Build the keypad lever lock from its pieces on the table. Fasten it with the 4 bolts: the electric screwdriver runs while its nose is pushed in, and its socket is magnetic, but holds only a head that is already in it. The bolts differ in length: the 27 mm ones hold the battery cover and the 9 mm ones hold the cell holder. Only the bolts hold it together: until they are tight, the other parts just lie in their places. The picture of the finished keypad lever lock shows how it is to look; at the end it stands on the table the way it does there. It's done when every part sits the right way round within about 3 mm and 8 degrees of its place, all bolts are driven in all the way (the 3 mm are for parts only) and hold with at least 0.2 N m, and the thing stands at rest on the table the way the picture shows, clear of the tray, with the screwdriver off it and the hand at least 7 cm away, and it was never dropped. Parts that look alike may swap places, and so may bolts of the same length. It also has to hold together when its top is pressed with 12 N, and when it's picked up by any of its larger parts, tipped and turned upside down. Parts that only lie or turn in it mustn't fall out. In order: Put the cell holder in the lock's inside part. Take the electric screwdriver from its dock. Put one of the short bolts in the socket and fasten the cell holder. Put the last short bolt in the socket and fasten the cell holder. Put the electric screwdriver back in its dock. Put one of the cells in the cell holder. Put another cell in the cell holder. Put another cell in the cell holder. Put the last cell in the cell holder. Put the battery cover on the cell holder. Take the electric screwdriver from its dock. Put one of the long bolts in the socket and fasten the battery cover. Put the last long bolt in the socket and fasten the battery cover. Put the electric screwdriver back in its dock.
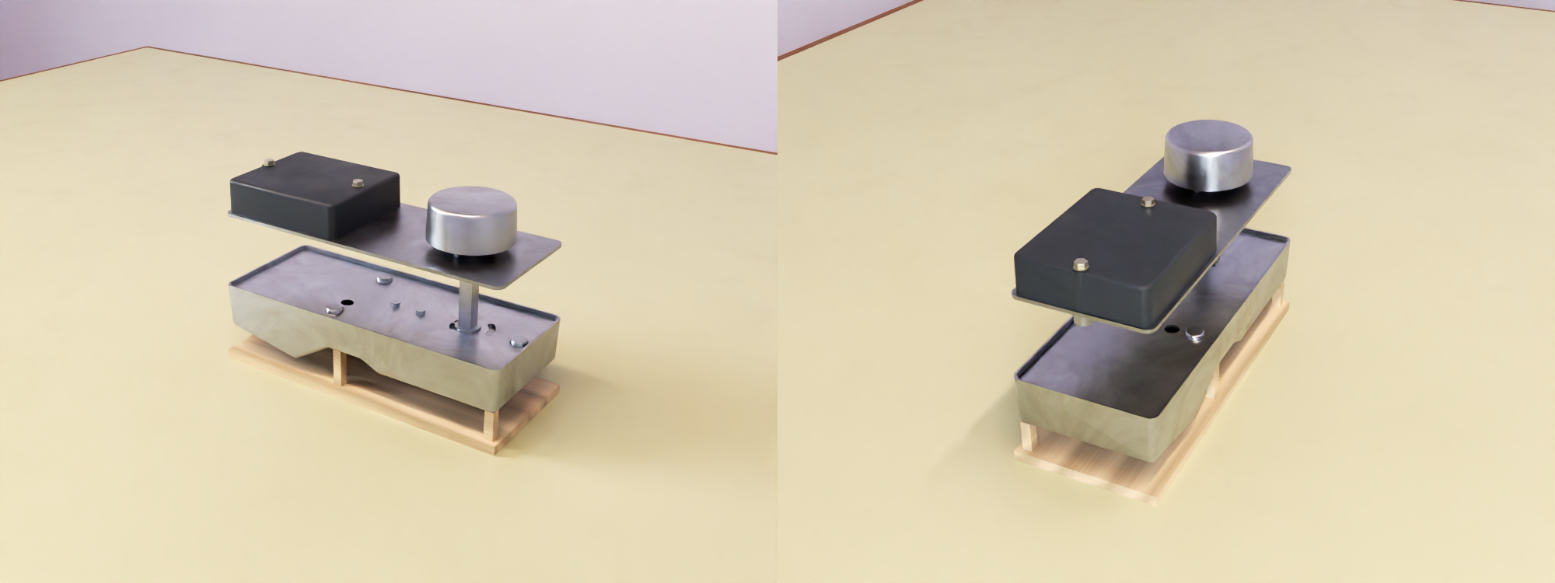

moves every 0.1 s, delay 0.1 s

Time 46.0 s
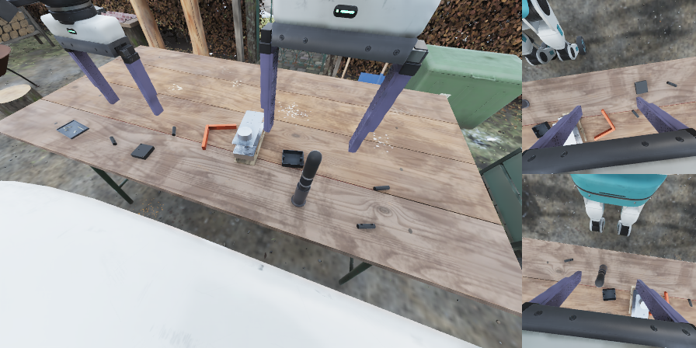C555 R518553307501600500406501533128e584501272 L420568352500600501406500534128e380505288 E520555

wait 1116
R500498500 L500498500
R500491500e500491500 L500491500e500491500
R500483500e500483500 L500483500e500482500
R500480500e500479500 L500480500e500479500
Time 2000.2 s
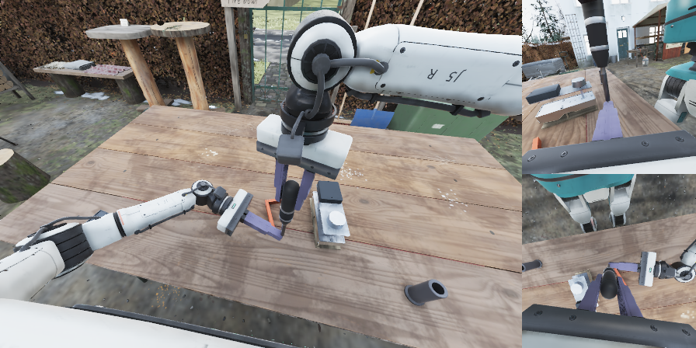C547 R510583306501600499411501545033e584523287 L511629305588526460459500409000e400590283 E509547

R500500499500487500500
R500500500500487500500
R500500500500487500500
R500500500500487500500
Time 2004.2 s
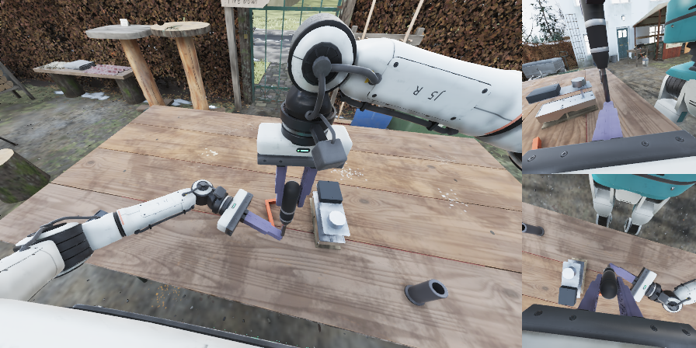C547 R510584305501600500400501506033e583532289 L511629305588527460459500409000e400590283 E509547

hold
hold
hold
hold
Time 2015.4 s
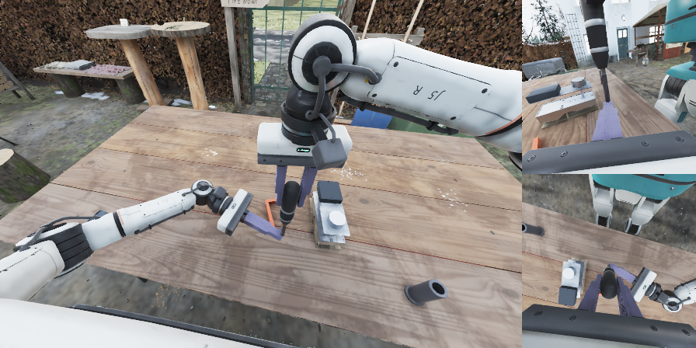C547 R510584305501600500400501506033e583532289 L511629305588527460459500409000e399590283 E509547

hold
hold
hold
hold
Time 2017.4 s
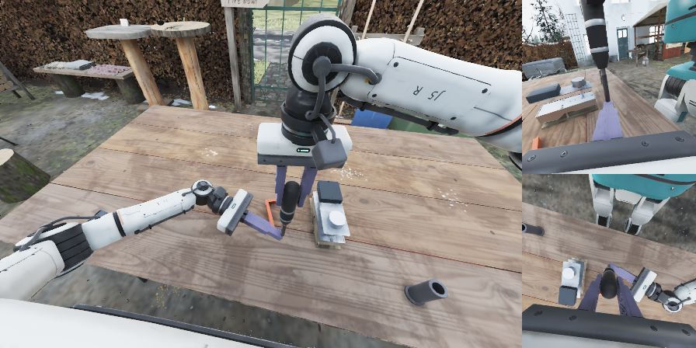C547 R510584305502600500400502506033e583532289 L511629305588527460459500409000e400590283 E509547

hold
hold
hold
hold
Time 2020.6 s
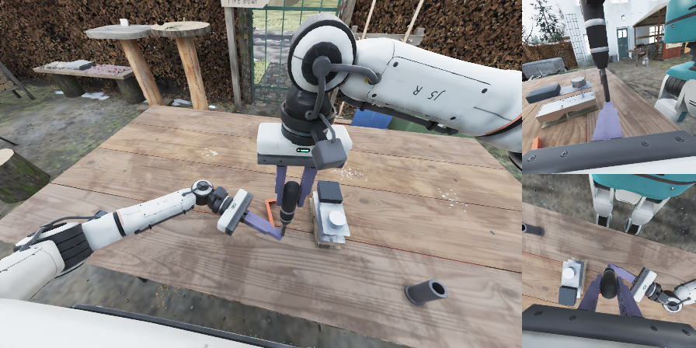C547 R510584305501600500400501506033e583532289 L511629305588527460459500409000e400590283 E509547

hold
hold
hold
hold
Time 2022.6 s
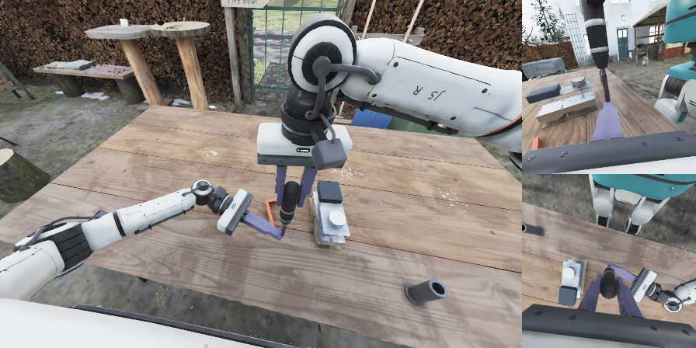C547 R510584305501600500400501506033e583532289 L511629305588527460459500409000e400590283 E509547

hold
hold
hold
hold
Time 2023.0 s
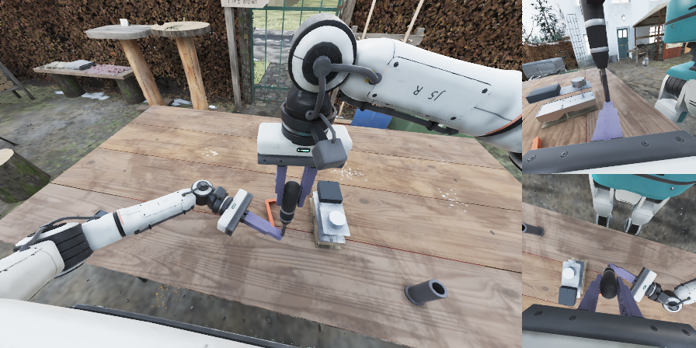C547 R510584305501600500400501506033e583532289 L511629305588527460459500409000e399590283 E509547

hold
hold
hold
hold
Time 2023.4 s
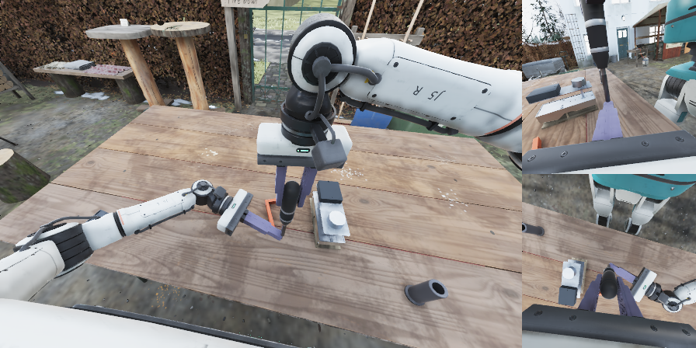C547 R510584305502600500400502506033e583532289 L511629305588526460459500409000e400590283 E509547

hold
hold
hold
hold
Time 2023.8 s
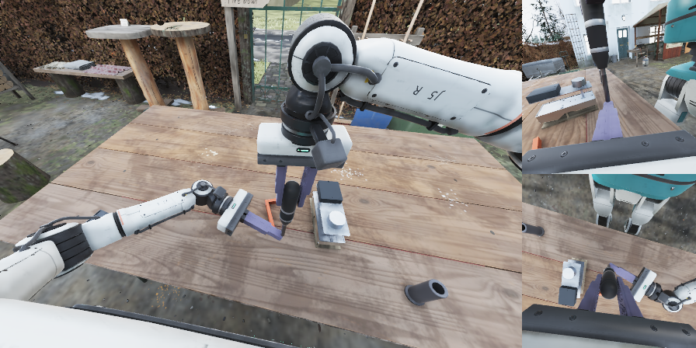C547 R510584305502600500400502506033e583532289 L511629305588527460459500409000e399590283 E509547

hold
hold
hold
hold
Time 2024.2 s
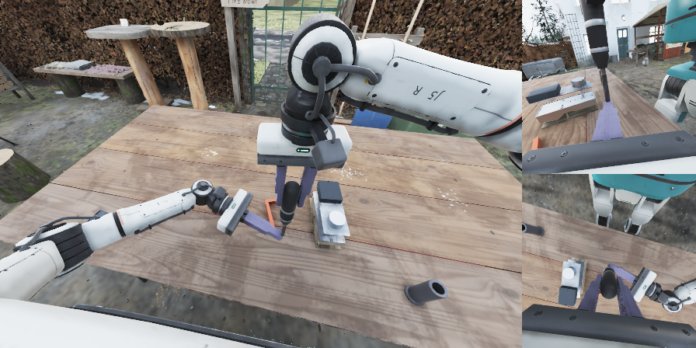C547 R510584305502600500400502506033e583532289 L511629305588527460459500409000e400590283 E509547

hold
hold
hold
hold
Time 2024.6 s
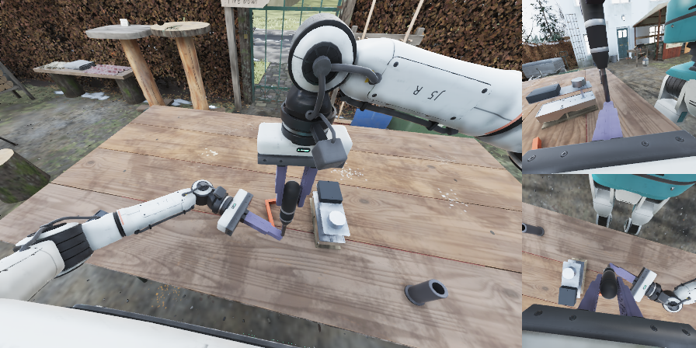C547 R510584305502600500400502506033e583532289 L511629305588527460459500409000e399590283 E509547

hold
hold
hold
hold
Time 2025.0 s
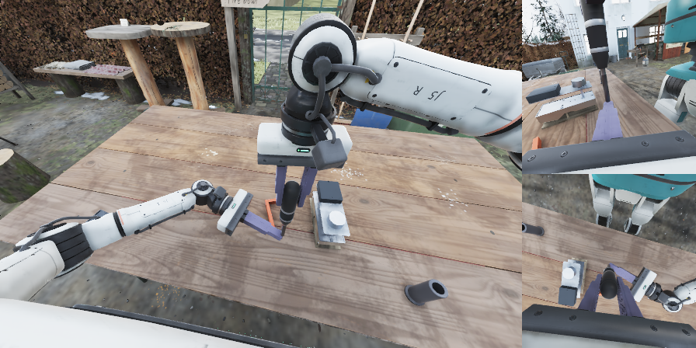C547 R510584305501600500400501506033e583532289 L511629305588526460459500409000e400590283 E509547

hold
hold
hold
hold
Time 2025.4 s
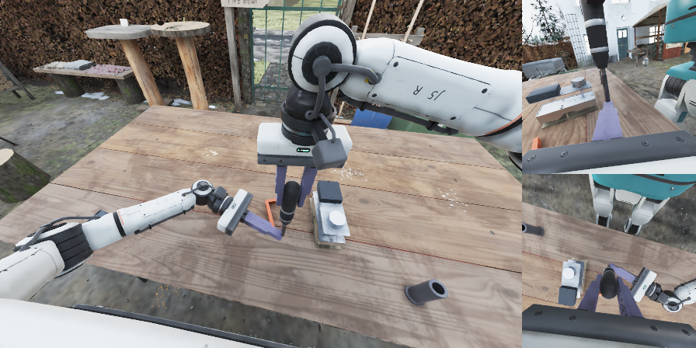C547 R510584305501600500400501506033e583532289 L511629305588527460459500409000e399590283 E509547

hold
hold
hold
hold
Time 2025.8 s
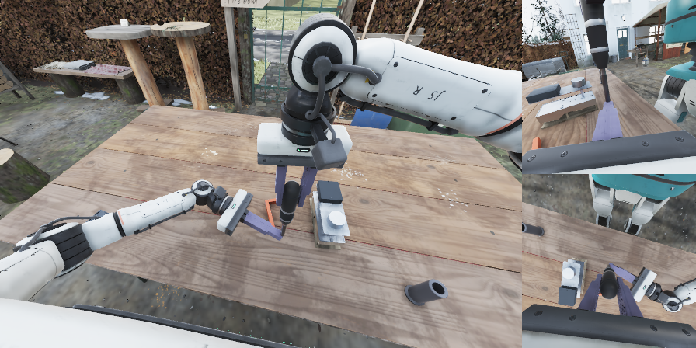C547 R510584305501600500400501506033e583532289 L511629305588527460459500409000e400590283 E509547

hold
hold
hold
hold
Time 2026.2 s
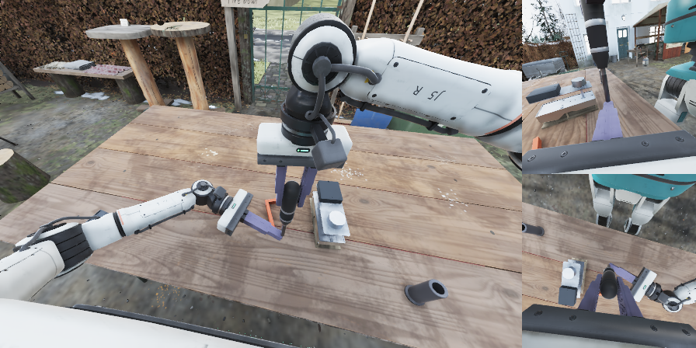C547 R510584305501600500400501506033e583532289 L511629305588527460459500409000e400590283 E509547

hold
hold
hold
hold
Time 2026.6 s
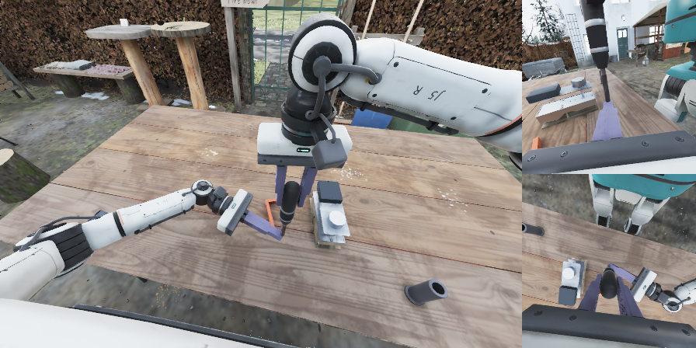C547 R510584305501600500400501506033e583532289 L511629305588527460459500409000e400590283 E509547

hold
hold
hold
hold
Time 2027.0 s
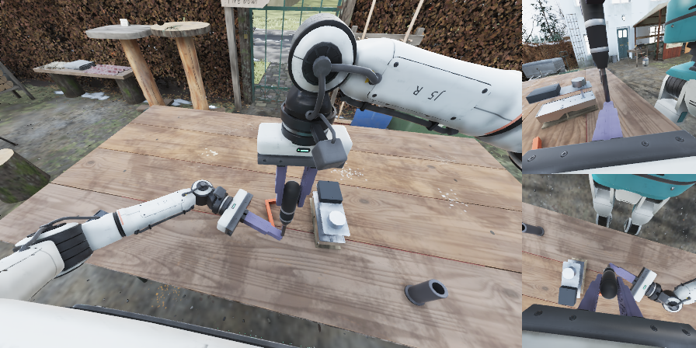C547 R510584305501600500400501506033e583532289 L511629305588527460459500409000e399590283 E509547

hold
hold
hold
hold
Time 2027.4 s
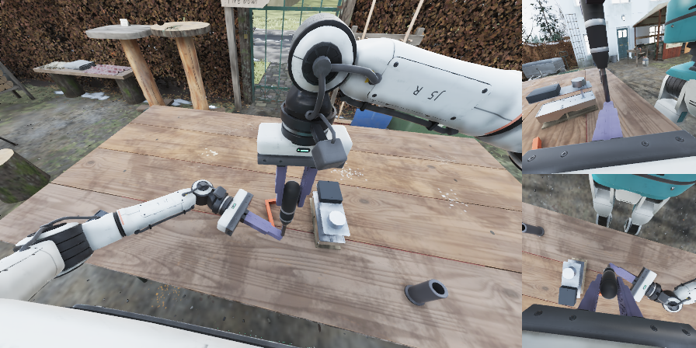C547 R510584305502600500400502506033e583532289 L511629305588527460459500409000e400590283 E509547

hold
hold
hold
hold
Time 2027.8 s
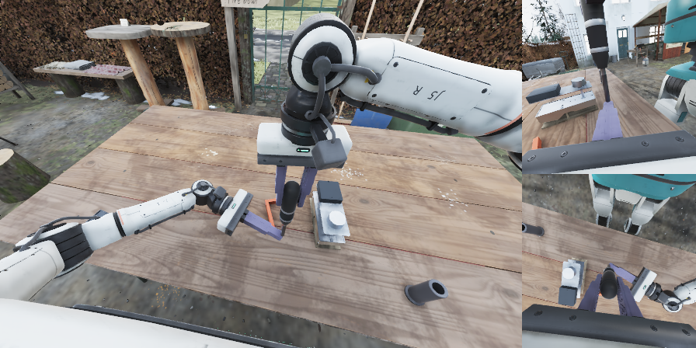C547 R510584305501600500400501506033e583532289 L511629305588527460459500409000e400590283 E509547

hold
hold
hold
hold
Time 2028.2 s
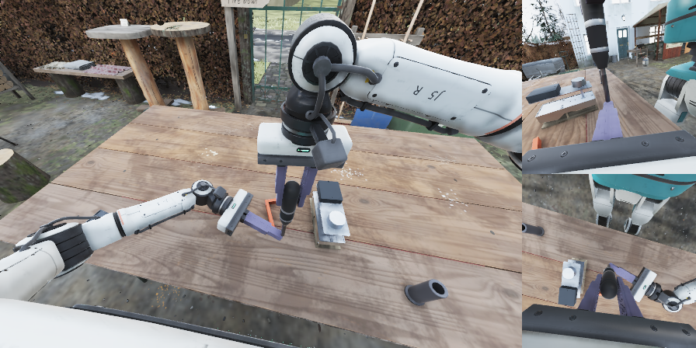C547 R510584305501600500400501506033e583532289 L511629305588527460459500409000e400590283 E509547

hold
hold
hold
hold
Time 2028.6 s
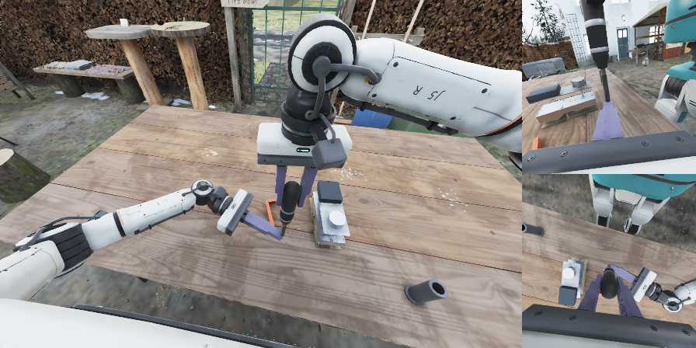C547 R510584305501600500400501506033e583532289 L511629305588527460459500409000e399590283 E509547

hold
hold
hold
hold
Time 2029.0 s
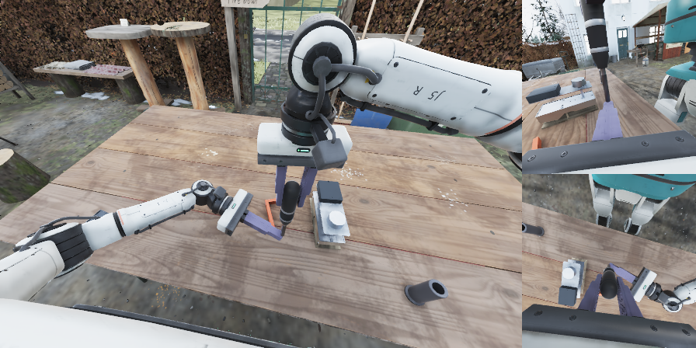C547 R510584305501600500400501506033e583532289 L511629305588527460459500409000e400590283 E509547

hold
hold
hold
hold
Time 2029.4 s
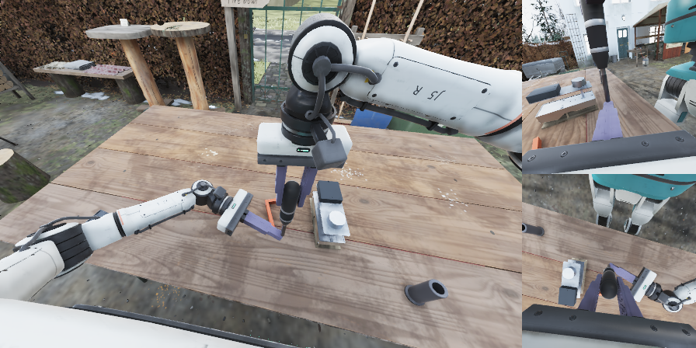C547 R510584305501600500400501506033e583532289 L511629305588527460459500409000e399590283 E509547

hold
hold
hold
hold
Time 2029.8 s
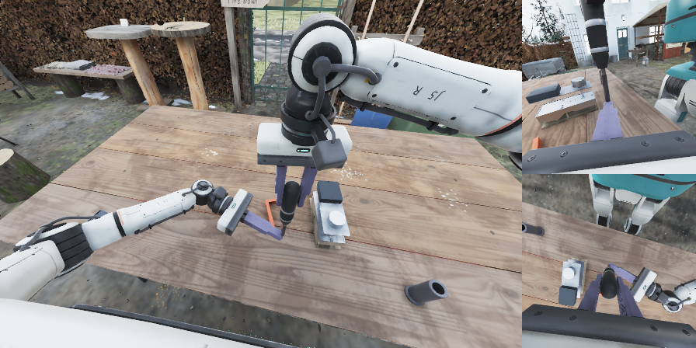C547 R510584305502600500400502506033e583532289 L511629305588527460459500409000e400590283 E509547

hold
hold
hold
hold
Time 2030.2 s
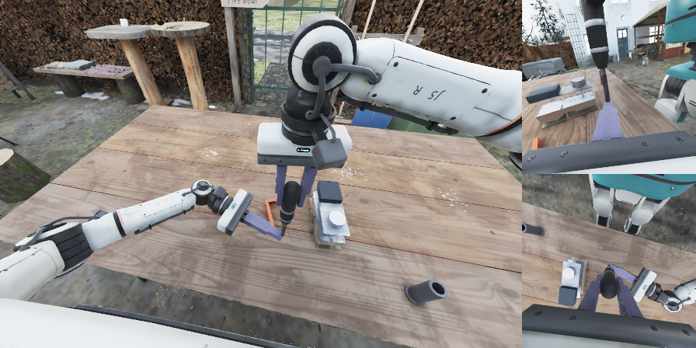C547 R510584305502600500400502506033e583532289 L511629305588527460459500409000e399590283 E509547

hold
hold
hold
hold
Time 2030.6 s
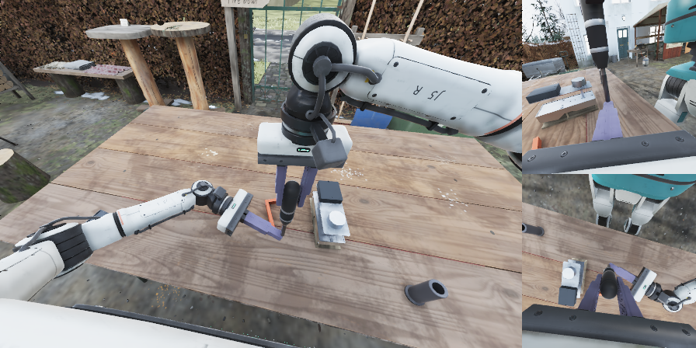C547 R510584305501600500400501506033e583532289 L511629305588527460459500409000e399590283 E509547

hold
hold
hold
hold
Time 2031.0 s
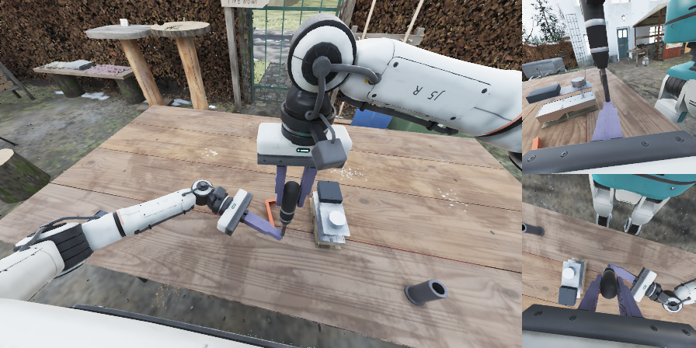C547 R510584305502600500400502506033e583532289 L511629305588527460459500409000e399590283 E509547

hold
hold
hold
hold
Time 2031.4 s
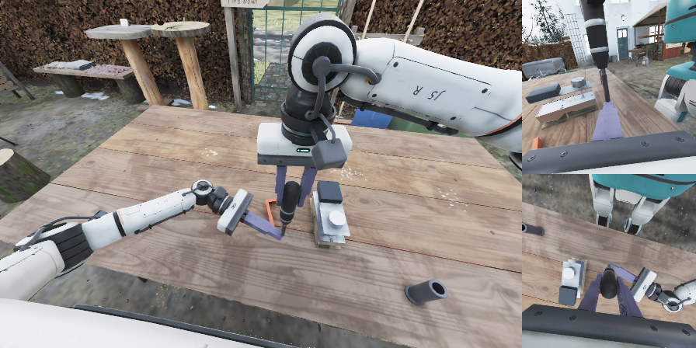C547 R510584305502600500400502506033e583532289 L511629305588527460459500409000e400590283 E509547

hold
hold
hold
hold
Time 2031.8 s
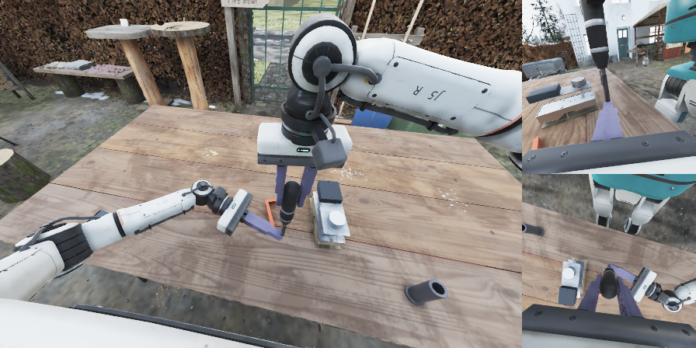C547 R510584305502600500400502506033e583532289 L511629305588526461459500409000e399590283 E509547

hold
hold
hold
hold
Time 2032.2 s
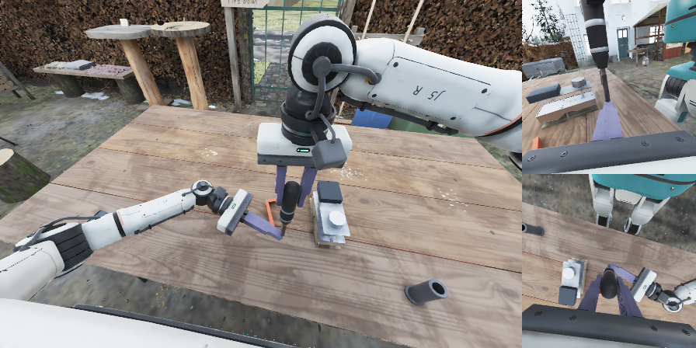C547 R510584305502600500400502506033e583532289 L511629305588526460459500409000e399590283 E509547

hold
hold
hold
hold
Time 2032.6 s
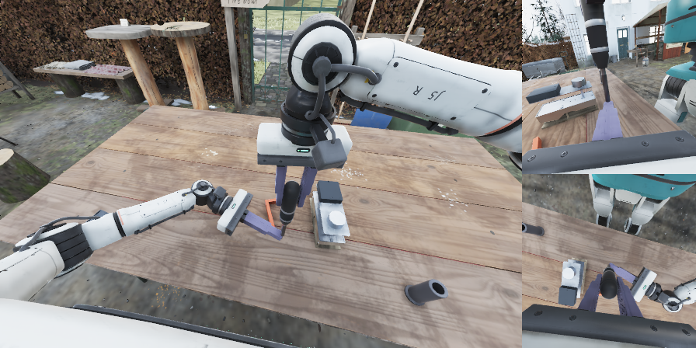C547 R510584305502600500400502506033e583532289 L511629305588526460459500409000e399590283 E509547

hold
hold
hold
hold
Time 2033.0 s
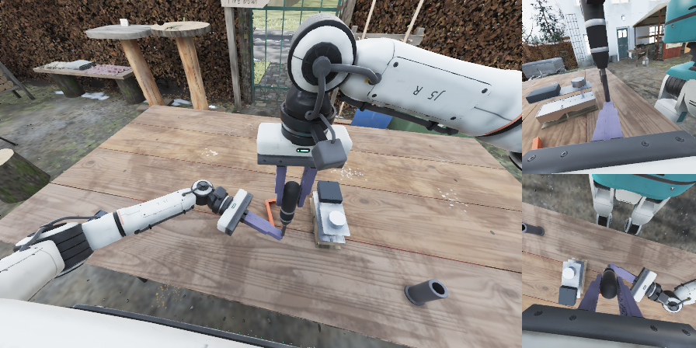C547 R510584305502600500400502506033e583532289 L511629305588527460459500409000e400590283 E509547

hold
hold
hold
hold
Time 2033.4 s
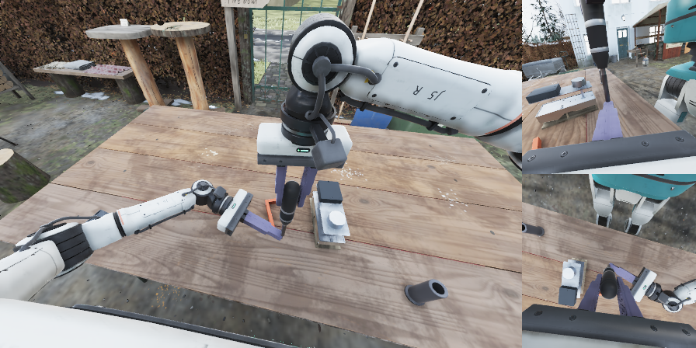C547 R510584305502600500400502506033e583532289 L511629305588526460459500409000e400590283 E509547

hold
hold
hold
hold
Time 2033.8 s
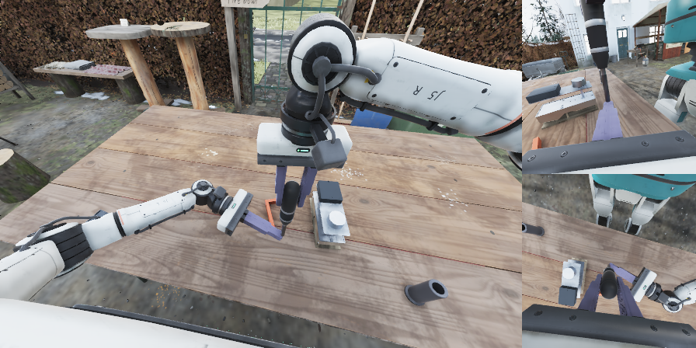C547 R510584305501600500400502506033e583532289 L511629305588527461459500409000e399590283 E509547

hold
hold
hold
hold
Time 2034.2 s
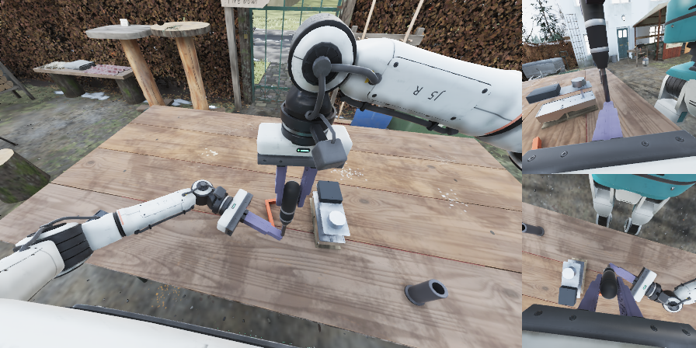C547 R510584305502600500400502506033e583532289 L511629305588527460459500409000e400590283 E509547

hold
hold
hold
hold
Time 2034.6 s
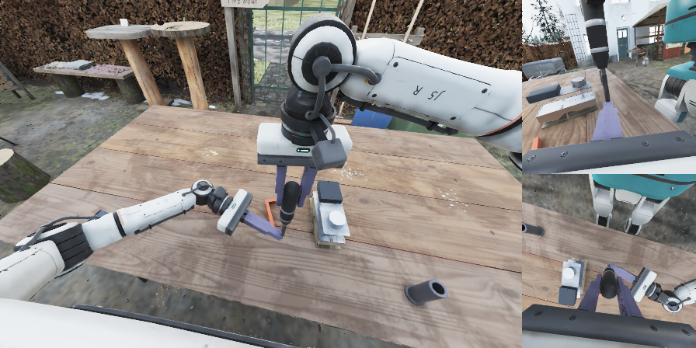C547 R510584305502600500400502506033e583532289 L511629305588527460459500409000e400590283 E509547

hold
hold
hold
hold
